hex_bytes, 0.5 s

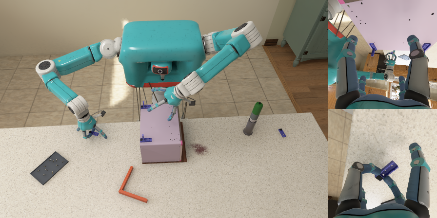R -369 1042 734, 7 100 0, -32 2 -95, 12, tips 0 -13 111, 76 0 121, 0 12 111, -81 0 120. L -17 830 738, -57 79 21, 47 52 -71, 126, tips 0 73 123, 73 0 123, 0 -73 123, -73 0 123. Base. Camera 1088, -1 76 65, 100 1 0

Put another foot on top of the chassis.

95278D67182F8FF321FFF80080080080080080080080080080080080080A91C68EC6A64736F000800800800800800800800800800800800800800800800
